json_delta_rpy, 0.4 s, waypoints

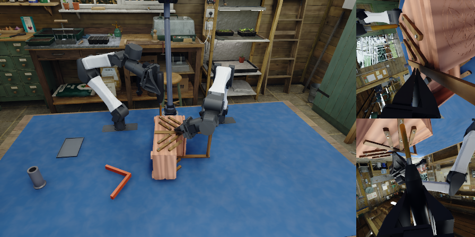R 220 -72 302, 56 77 -31, -81 59 0, 35. L 348 -13 174, -28 -84 -46, 45 31 -84, 3. Camera 1113 -134 744, -82 14 -55, 15 99 2

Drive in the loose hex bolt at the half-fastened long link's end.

{"right": {"position": {"x": 0.0, "y": 0.0, "z": -1.8}, "rotation": {"roll": -0.1, "pitch": 0.1, "yaw": -0.1}, "grip": 0.33}, "left": {"position": {"x": 0.1, "y": 0.1, "z": 0.0}, "rotation": {"roll": 0.0, "pitch": -0.1, "yaw": 0.0}, "grip": 0.05}}
